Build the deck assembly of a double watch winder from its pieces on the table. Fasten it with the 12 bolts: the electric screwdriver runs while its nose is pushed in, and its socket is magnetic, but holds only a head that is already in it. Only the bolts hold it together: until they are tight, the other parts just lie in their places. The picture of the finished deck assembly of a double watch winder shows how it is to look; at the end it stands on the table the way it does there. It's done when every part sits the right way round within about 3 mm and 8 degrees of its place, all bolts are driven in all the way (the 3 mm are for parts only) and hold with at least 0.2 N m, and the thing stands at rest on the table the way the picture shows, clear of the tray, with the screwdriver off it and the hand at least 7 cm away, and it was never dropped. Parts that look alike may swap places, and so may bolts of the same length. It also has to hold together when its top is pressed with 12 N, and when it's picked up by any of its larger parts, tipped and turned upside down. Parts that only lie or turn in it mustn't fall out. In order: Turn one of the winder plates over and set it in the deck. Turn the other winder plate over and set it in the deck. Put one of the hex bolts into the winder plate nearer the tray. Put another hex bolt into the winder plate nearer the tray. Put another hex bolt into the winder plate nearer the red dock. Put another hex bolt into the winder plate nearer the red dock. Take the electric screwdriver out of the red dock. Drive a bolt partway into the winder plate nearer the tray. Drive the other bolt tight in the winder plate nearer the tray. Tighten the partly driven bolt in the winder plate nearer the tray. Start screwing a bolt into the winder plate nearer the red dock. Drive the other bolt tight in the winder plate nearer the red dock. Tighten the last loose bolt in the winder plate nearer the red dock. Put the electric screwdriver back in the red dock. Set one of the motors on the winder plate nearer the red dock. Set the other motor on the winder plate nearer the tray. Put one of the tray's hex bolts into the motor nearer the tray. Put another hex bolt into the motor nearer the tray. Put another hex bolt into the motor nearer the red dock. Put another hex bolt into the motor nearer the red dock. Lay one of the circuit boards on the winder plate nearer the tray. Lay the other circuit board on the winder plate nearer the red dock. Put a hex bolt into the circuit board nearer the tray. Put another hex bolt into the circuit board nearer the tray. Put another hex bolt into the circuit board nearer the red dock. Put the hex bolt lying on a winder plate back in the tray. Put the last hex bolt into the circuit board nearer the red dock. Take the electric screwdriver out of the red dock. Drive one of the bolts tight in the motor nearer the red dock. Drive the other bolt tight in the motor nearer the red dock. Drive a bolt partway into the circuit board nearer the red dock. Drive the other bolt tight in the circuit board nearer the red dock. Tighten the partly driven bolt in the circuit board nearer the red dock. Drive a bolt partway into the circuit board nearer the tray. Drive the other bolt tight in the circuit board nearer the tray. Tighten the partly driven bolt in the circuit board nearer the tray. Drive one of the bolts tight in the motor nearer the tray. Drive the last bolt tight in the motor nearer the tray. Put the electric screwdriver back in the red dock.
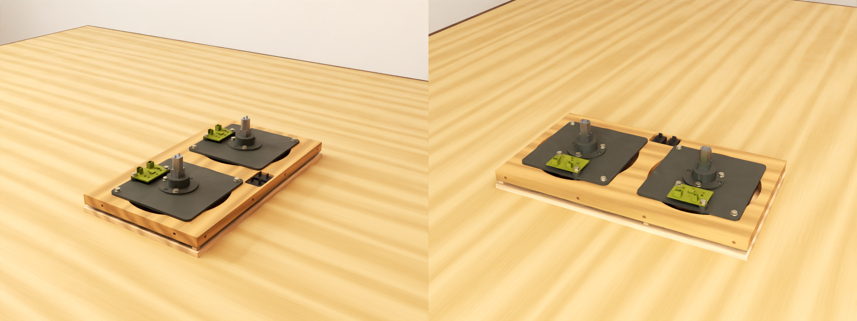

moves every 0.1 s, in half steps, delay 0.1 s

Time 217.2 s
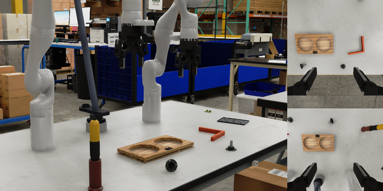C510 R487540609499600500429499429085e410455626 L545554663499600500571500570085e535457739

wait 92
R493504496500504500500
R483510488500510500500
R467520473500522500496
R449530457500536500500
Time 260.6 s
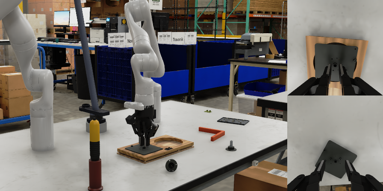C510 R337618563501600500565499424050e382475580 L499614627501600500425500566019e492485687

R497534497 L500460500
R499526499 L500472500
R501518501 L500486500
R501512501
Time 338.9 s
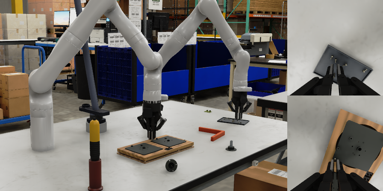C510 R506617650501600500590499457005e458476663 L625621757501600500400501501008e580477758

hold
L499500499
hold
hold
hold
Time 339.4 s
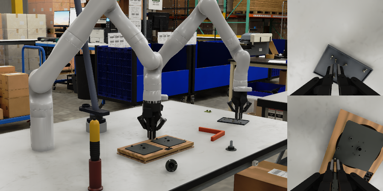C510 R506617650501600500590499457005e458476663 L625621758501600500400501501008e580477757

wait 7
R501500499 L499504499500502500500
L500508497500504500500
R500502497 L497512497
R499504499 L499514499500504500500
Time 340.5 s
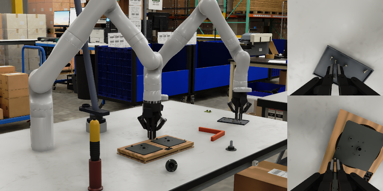C510 R507617650501600500590499457005e459476663 L625623757501600500400501503008e580478757

R497506500 L499514499
R499506501 L500510500
R500504500 L500506500
hold
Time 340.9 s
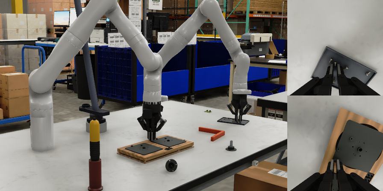C510 R507618650501600500590499457005e459477663 L625625757501600500400501505008e582479757

R500502500
hold
hold
R499502501
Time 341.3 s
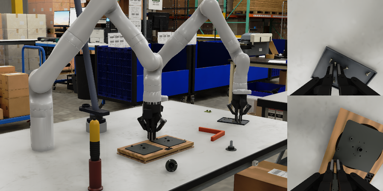C510 R507618650501600500590499457005e459477663 L625625757501600500400501505008e582479757

hold
R497502500
hold
hold
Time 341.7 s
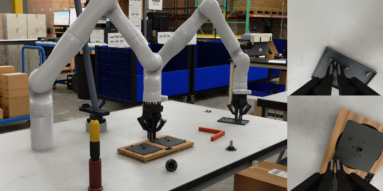C510 R507618650501600500590499457005e459477663 L625625757501600500400501505008e582479757

hold
hold
hold
hold
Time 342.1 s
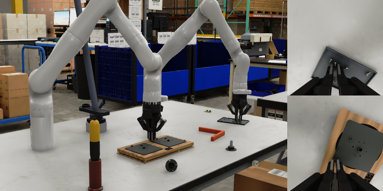C510 R506618650501600500590499457005e459477663 L625625757501600500400501505008e582479757

hold
hold
hold
R499502501499500501514
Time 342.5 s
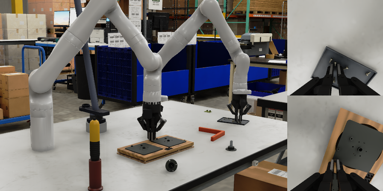C510 R506618650501600500590499457005e459477663 L625625757501600500400501505008e582479757

R499502501499500501505
hold
R500500500
hold
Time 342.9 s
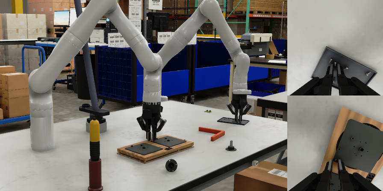C510 R506619650501600499590499456011e459477664 L625625757501600500400501505008e582479757

hold
hold
R501498499
R501494499
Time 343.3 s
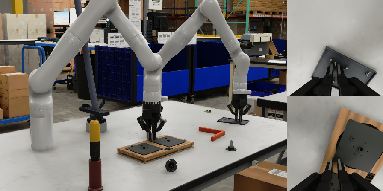C510 R506618650501600499590499457011e459477663 L625625757501600500400501505008e582479757

R500486500
R500476500
R501466501
R500462500 L500502500500500500495
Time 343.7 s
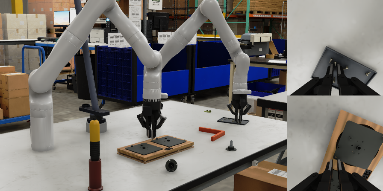C510 R506614650501600499590499457011e456474663 L625625757501600500400501505008e582479757

R500468500
R501478499 L500504500500500500495
R500490500 L500498500
R500496500
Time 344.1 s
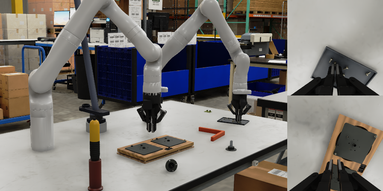C510 R506608650501600499590499457011e453472663 L625625757500600500400500505002e582479757

L500502500
L500504500
hold
hold
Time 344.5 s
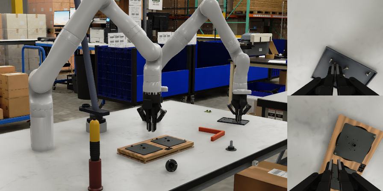C510 R506608650501600499590499457011e453472663 L625625757501600500400501505002e582479757

hold
R503498503503500500500 L500500500
R508496506504500499500 L499496501
R521490511507502496500 L497484500
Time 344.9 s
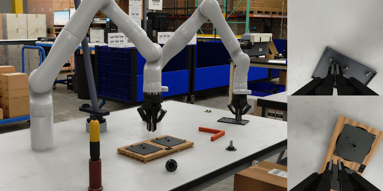C510 R507608651501600501590499457011e453472662 L625625757500600500400500505002e582479757

R532484520512502492500 L495468494499500501500
R542478524516502491500 L485458484497502503500
R546478529519502491500 L470456468493506504500
R546480529519502491500 L455458452487510507500
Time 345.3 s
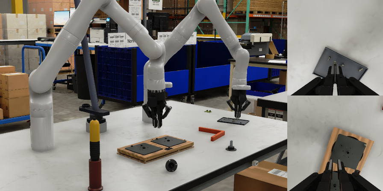C510 R515604656507599511589499455011e453471658 L621617753499600497400499507002e575474758

R546480531517502489500 L445462444486512508500
R544480530519502488500 L440468438484514509500
R543478528520502489500 L436470434483514508500
R544478524519502491500 L433472434483514508500
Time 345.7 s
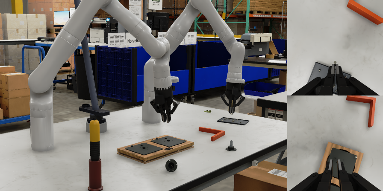C510 R525600662515596524588498453011e455472652 L609609741493599486402495517002e567468760

R544478527519502491500 L433470434480514508500
R543480526520502489500 L430472434480516508500
R544478527520502489500 L433472437480514508500e473486509
R546478529519502491500 L433474434480514508500
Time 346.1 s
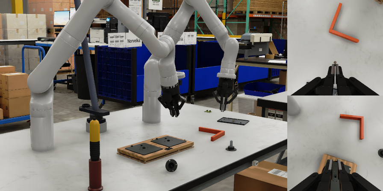C510 R535595668522590537588498452011e457473646 L594603726485596474404493528002e561464763

R547478530519502491500 L433476431479514506500
R547480527520502489500 L430478428479514506500
R546478529520502489500 L433478428480514505500
R546478529517502489500 L435478430480514505500
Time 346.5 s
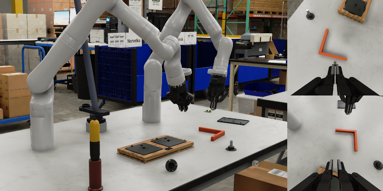C510 R546590675529582550587499450011e460476641 L577597709477590462409494541002e557462764

R543480528517502489500 L433482428477512505500
R540488528516502491500 L434484433479512503500
R532504528512502495500 L436486437479510503500
R523514528507500496500 L451490450483508502500
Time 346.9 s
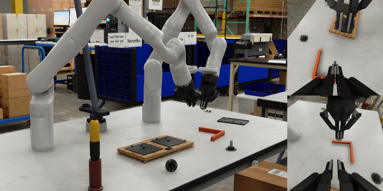C510 R553588681534576556586499449011e464480638 L565594697472583452412498548002e556462765

R515520522 L470496471489506502500
R509518513 L486498485
R505510509
R503504506
